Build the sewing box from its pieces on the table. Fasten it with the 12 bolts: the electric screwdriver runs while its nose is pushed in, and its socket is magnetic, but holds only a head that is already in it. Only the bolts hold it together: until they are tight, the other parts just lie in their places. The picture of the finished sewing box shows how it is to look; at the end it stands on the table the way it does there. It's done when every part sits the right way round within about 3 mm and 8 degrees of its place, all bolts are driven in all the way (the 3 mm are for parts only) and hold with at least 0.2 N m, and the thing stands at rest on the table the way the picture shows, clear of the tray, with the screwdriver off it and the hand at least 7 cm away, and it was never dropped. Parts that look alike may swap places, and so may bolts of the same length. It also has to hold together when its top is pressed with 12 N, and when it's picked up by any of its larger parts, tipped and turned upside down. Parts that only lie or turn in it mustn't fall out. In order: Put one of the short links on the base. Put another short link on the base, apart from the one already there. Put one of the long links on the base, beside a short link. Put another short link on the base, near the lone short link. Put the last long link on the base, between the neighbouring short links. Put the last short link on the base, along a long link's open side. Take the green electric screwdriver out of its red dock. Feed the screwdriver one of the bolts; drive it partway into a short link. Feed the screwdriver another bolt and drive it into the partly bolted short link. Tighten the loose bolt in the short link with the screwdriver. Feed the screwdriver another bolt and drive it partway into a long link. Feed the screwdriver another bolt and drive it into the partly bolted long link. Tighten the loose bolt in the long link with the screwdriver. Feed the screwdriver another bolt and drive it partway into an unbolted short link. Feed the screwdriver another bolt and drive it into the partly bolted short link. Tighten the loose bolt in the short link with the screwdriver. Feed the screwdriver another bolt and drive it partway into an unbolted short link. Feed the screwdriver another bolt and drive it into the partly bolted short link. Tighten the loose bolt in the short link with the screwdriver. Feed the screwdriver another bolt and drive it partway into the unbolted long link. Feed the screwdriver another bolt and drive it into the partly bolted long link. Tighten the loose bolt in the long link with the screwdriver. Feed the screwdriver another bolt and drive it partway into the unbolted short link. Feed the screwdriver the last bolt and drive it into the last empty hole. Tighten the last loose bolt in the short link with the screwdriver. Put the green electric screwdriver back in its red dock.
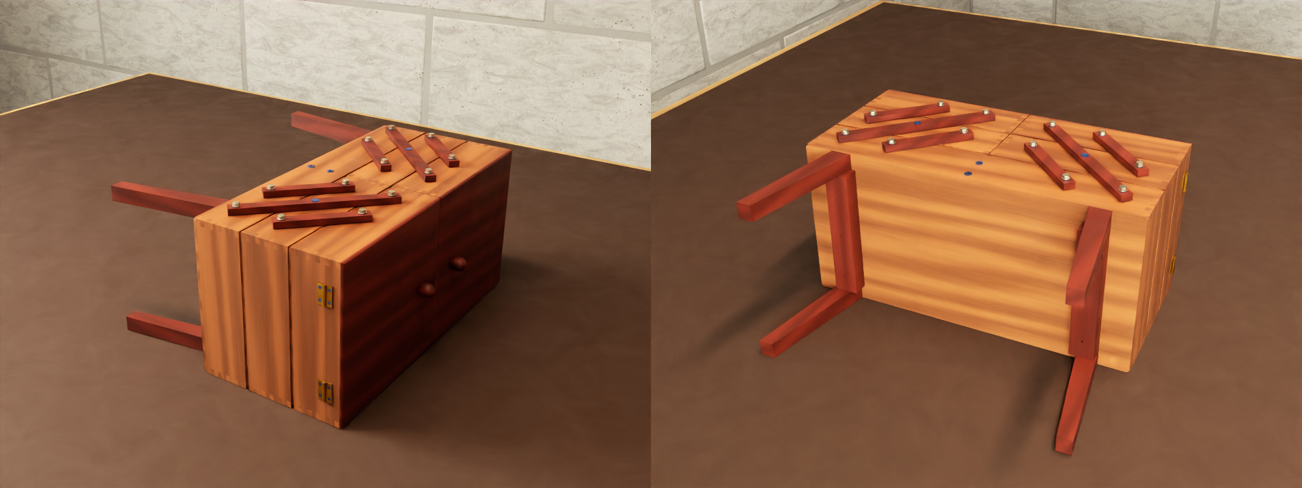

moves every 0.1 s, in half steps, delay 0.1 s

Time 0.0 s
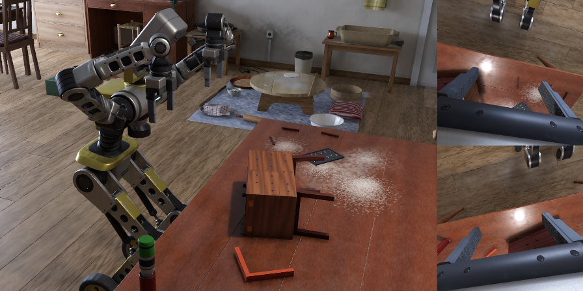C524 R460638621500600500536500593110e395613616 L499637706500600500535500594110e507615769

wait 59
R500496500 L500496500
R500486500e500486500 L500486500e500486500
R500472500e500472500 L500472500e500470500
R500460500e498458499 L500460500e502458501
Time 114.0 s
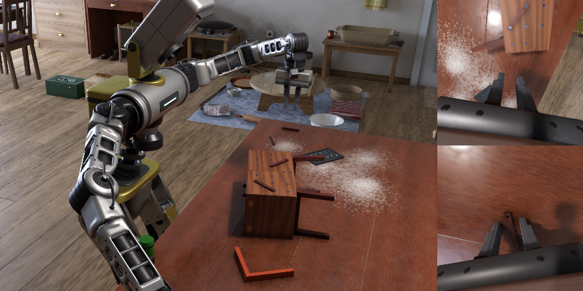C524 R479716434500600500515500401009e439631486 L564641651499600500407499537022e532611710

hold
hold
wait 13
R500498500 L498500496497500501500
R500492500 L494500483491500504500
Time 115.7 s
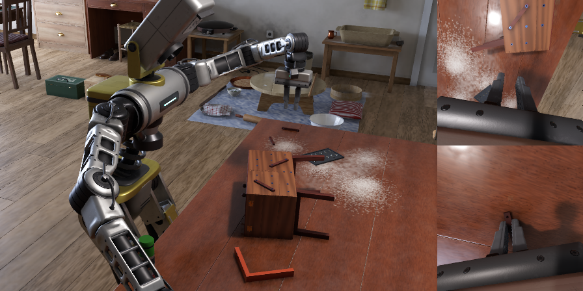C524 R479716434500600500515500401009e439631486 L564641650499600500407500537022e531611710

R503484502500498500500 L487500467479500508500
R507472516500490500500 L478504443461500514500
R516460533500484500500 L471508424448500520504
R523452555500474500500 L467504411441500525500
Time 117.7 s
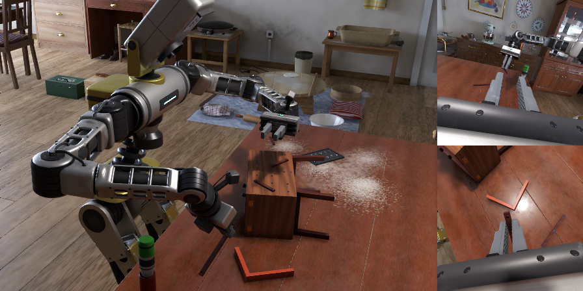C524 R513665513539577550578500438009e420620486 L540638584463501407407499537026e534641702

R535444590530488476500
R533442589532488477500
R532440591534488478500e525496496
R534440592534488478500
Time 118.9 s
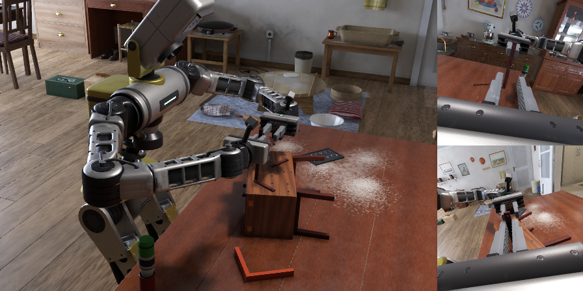C524 R534629569538505592592500462009e448625487 L540638585463501407407500537026e534641703

R517486550509498496500
R511494532
R508500518
R504502509
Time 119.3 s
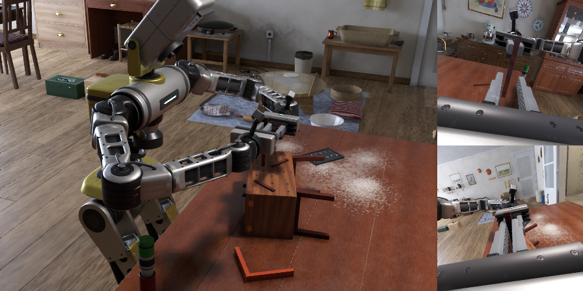C524 R537627577538501593593500462009e454627489 L540638585463501407407500537026e534641703

hold
hold
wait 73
L499500497
L498498492
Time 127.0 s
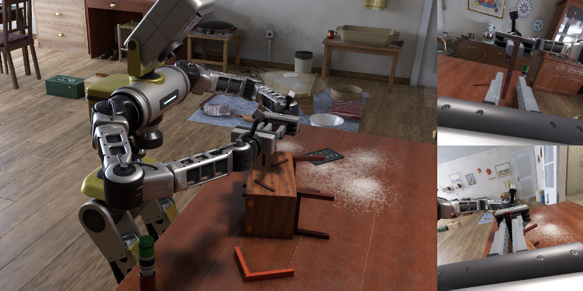C524 R537627578538501593593500462009e455627489 L540638584463501407407500537026e534641702

L494498483
L491500476
L490500473
L489500475
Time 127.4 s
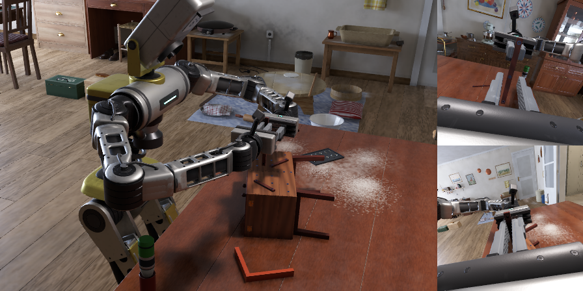C524 R537627578538501593593500462009e455627489 L538638580463501407407499537026e536642699

L493500480
L495500485
L497500493
hold
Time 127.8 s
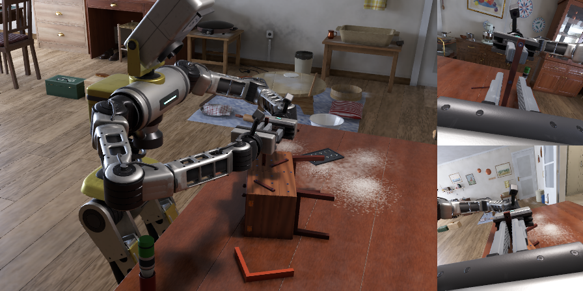C524 R537627578538501593593500462009e455627489 L537638576463501407407500537026e537642697

hold
L500502500500500500474
hold
hold
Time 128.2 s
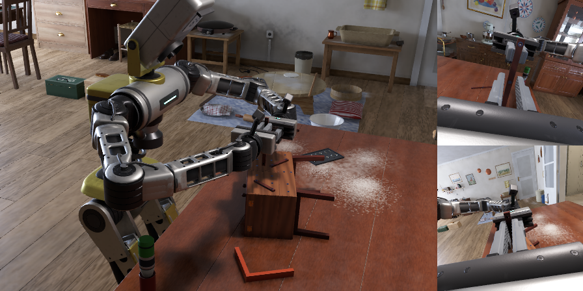C524 R537627578538501593593500462009e455627489 L537638577463501407407500537009e537642697

hold
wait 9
R500500500502498501514
hold
R500500500500500500500
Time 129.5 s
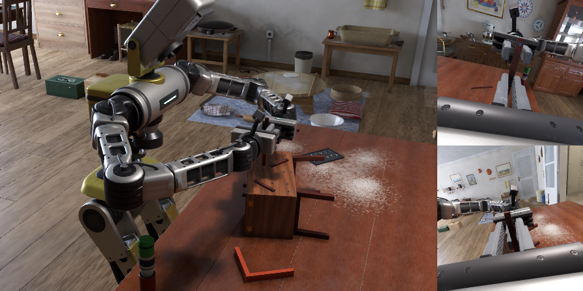C524 R537627578537501593593501463023e455628489 L537638577463501407407500537009e537642697

hold
hold
R499498497
R496498491
R490500478
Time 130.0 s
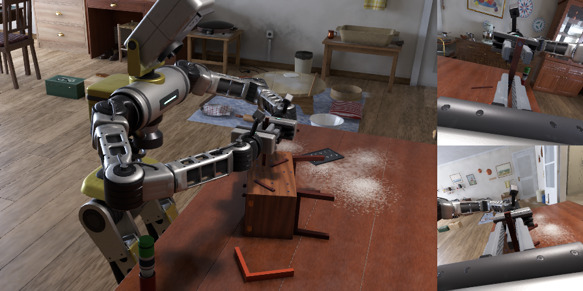C524 R537627577537501593593500463023e454627489 L537638577463501407407500537009e537642697

R485500463497500501500
R483502455486500503500 L501502505512500496500
R481504449473500510500 L505506515528500489500
R478508447459500518500 L511508525545500480500
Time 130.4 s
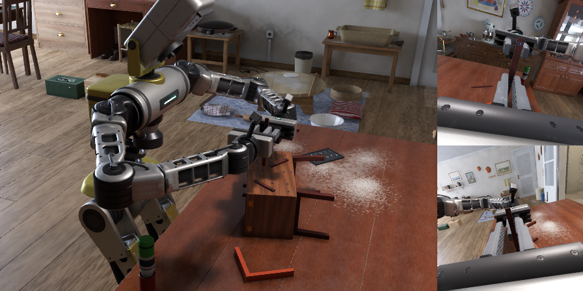C524 R534627569537508592593500463023e447623487 L537638577463507407407499537009e538636698

R474512442447500522500 L513514533558500476500
R473512435441500525500 L515516537565500473500
R472510430438500526500 L516516540565500473500
R471508427435500527500e499438509 L518514541565500473500e506408474
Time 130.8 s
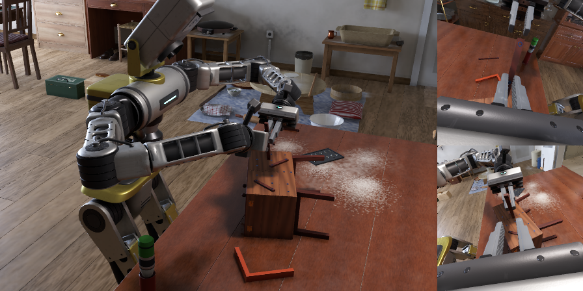C524 R528629556533548581593500463023e443610486 L540641584467550420407500538009e540616698

R470508429435500527500 L519514542565498473500
R471508431439500524500 L516508535554498479500
R470508433442498524500 L512504523537500485500
R476504446453498521500 L506502513520500491500
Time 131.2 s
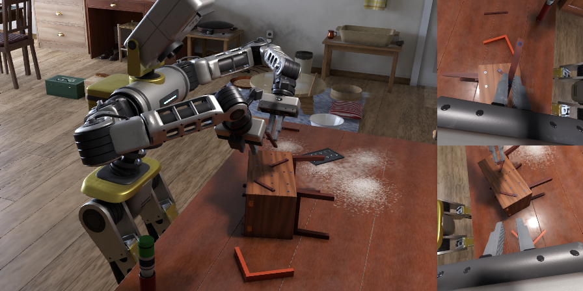C524 R522631540521584550592499462023e444599489 L543644593479583449407499537009e541602691

R485500466467498516500
R492500482482500508500
R497500493493500503500
hold
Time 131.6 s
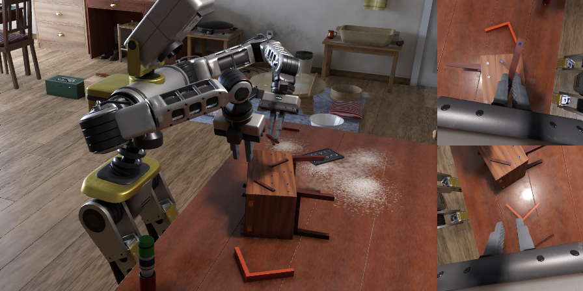C524 R519631533513594531592499462023e446596490 L544644594482587454407500536009e541601690

L500500500
R502502501
hold
hold
hold
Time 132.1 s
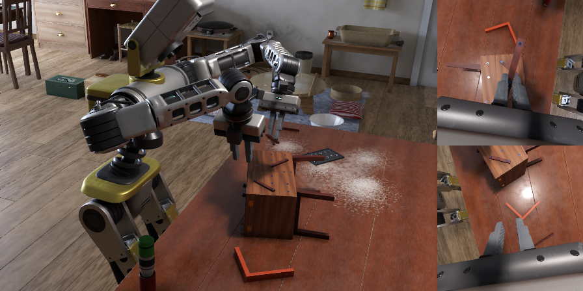C524 R519631533513594532593500462023e447596490 L544644594482587453407500537009e541601690

L501502503503502499500
L502510513505506499500
L502522527509510496500
L505540547517518491500
L506552564524524487500
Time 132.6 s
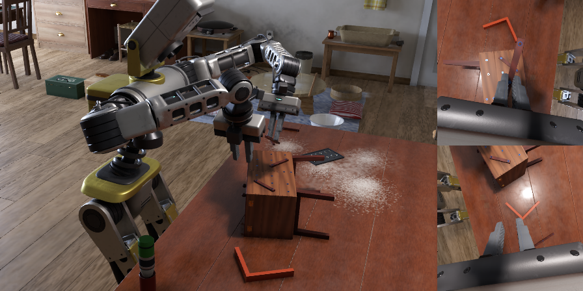C524 R519631533513594532593500462023e447596490 L544647598481589459409500542009e541602692

L507558574528528484500
L507560579527530481500e491502518
Re498492503 L506562580528530480500
L508558577526528480500
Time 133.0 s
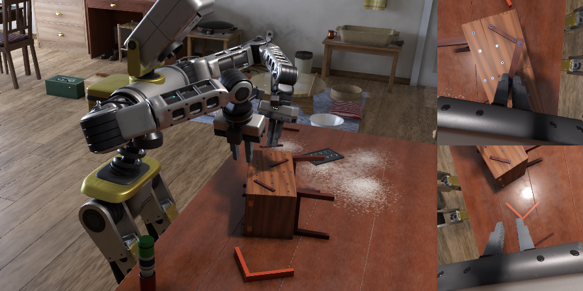C524 R519631533513594532593500462023e446595491 L545660614486597481420501560009e539603696

L507554567523526481500
L508544553517522482500
L506530534513516487500
L505518519509510493500
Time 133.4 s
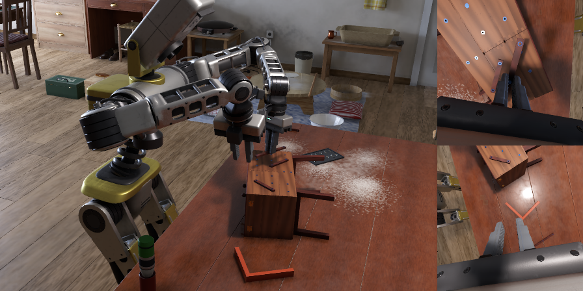C524 R519631533513594532593500462023e446595491 L547671627498600497432500574009e538606699

hold
hold
hold
hold
L500500500
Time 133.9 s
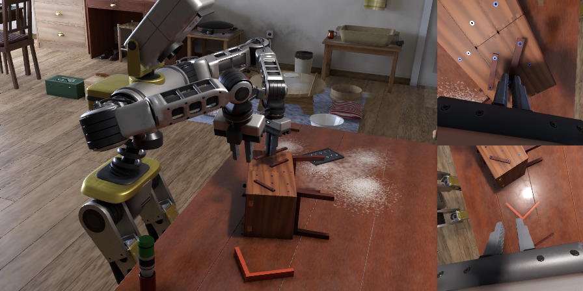C524 R519631533513594532593500462023e446595491 L547672629499600500435499576009e538606699

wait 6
L500506500
L502512501501500498500
L503520502
L503522499499500497500
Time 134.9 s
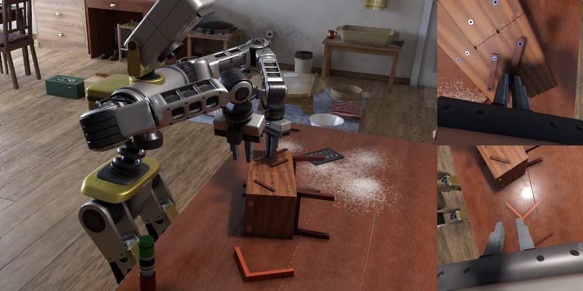C524 R519631533513594532593500462023e446595491 L547675629500600501435500576009e538607699

L503518499499500497500
L503510499
hold
L500502500
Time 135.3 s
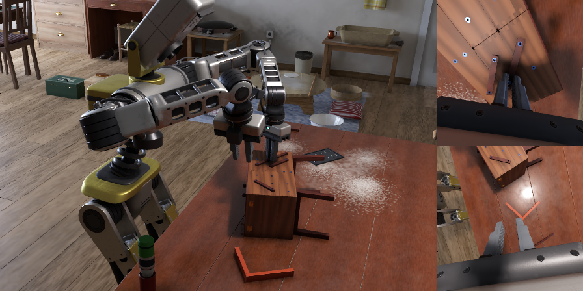C524 R519631533513594532593500462023e446595491 L548677629501600500435501576009e539608699

L499504502
L499506502
hold
L500504500
